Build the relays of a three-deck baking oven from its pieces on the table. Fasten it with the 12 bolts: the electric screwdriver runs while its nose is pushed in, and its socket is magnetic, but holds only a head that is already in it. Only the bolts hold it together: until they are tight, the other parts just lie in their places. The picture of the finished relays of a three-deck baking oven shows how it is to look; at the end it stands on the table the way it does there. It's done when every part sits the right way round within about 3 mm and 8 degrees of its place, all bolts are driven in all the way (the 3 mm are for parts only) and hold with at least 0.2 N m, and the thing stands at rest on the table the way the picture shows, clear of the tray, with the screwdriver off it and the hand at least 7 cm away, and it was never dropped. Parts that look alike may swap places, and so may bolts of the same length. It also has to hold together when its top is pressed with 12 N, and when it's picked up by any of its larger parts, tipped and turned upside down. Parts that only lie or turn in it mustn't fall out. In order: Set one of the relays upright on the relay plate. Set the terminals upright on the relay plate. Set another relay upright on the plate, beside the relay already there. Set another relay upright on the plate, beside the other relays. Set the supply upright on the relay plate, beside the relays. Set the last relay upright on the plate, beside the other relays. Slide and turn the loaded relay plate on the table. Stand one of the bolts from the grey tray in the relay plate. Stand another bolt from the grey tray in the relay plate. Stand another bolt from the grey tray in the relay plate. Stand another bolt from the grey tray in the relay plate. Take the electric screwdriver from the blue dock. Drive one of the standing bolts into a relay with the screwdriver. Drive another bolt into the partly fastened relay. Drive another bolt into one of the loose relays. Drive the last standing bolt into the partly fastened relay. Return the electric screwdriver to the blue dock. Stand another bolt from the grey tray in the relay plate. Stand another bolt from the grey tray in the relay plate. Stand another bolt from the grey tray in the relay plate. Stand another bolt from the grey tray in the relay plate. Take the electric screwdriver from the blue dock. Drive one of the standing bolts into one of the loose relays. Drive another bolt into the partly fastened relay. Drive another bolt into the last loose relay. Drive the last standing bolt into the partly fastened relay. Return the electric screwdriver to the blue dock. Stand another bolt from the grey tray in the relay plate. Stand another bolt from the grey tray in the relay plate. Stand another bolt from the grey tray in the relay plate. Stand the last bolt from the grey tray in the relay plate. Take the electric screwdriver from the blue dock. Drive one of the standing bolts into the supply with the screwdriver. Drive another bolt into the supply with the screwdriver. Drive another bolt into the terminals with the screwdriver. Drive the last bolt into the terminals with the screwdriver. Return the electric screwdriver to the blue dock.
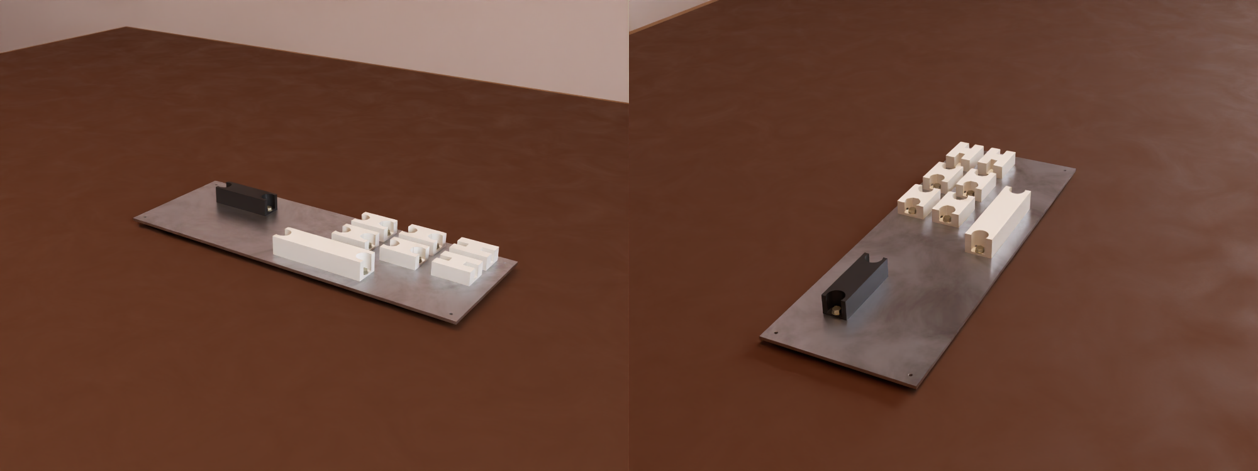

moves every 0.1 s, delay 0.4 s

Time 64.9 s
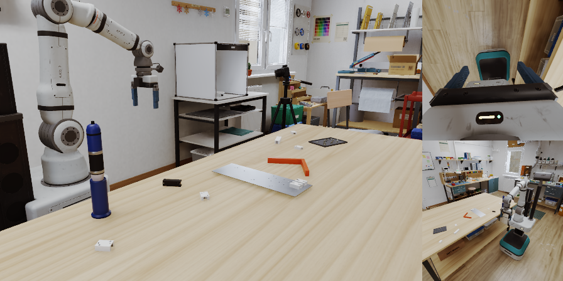C515 R429558592500600500582501443110e373470524

hold
hold
hold
hold
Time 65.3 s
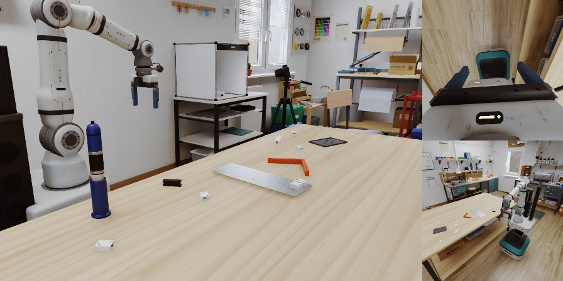C515 R428558592499600500582501443110e373472523

hold
R501500499500500500497
R505500495
R510500490501499500497
R517501482503498500500
R523501475503498499500
R529500469504498499500
R533499466504497499495
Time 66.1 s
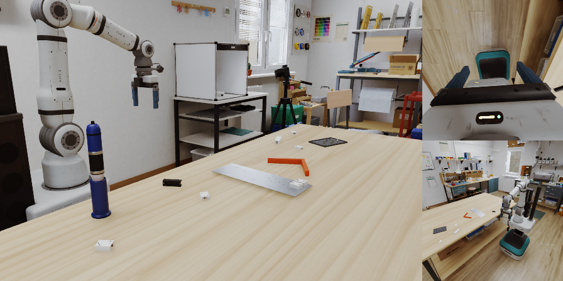C515 R429558592499600500582501443107e373472523

R535499463504497499500
R535500462504497499497
R536501462504497499500
R537501463504497499497
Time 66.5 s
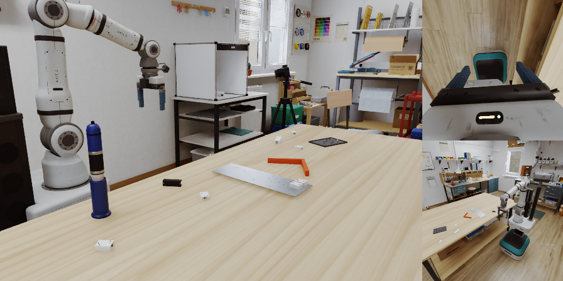C515 R438558582500600505583503445105e371472521

R538501464504497499500
R538501463504497499497
R533502461504497498500
R526503459504497498496
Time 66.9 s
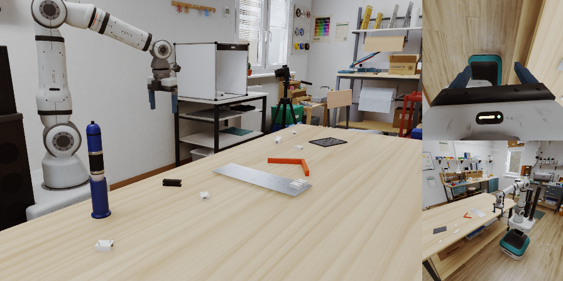C515 R453558566500599512586506449097e372472521

R518505456505497498500
R512507454505496499497
R506509452505496499500
R503509450505496498497
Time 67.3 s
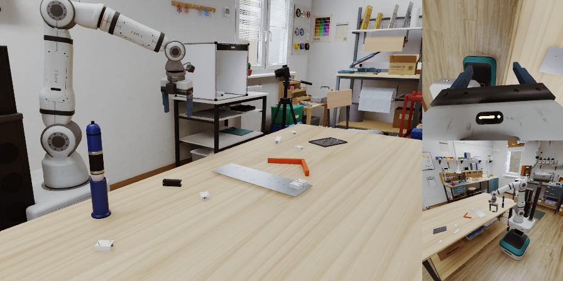C515 R468558550501598519588508453091e380473522

R503509449505497498500
R503507449505497498496
R502507450505496498500
R502508451505496498497
